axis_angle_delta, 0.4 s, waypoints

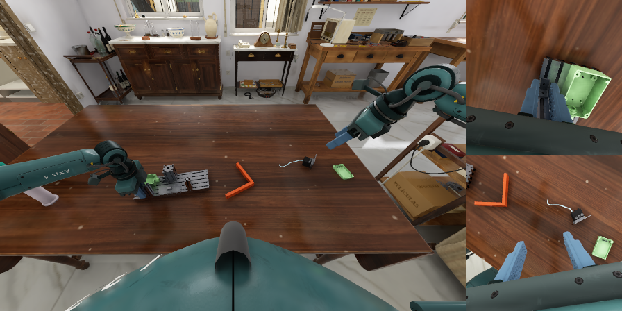R 480 -315 259, 30 30 -91, 71 -70 0, 60. L 426 341 47, 3 0 -100, 98 19 2, 17. Base. Head 0 45. Camera 110 0 561, 71 0 -71, 0 -100 0

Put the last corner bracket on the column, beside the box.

right position: 0.0 0.0 0.0; gripper: 5.9
left position: 0.0 0.0 -0.2; rotation: -0.15 0.82 -0.55 0.5; gripper: 3.2
base: 0.0 0.1 0.0
